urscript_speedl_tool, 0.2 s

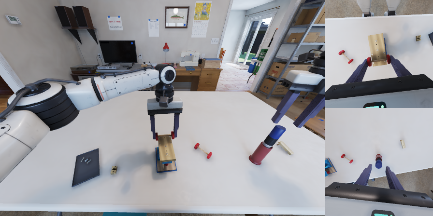R 439 245 296, 0 100 0, 94 0 -35, 52. L 11 356 336, 2 99 -10, -99 0 -11, 81. Base. Camera 489, 0 54 84, 100 0 0

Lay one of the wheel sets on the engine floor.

speedl(in_tool([0.000, 0.000, 0.000, 0.00, 0.00, 0.00]), a=5) # right
rq_move(151) # right
speedl(in_tool([-0.002, 0.000, 0.026, 0.00, 0.00, 0.00]), a=5) # left
rq_move(113) # left
set_base([0.000, 0.000, 0.00])
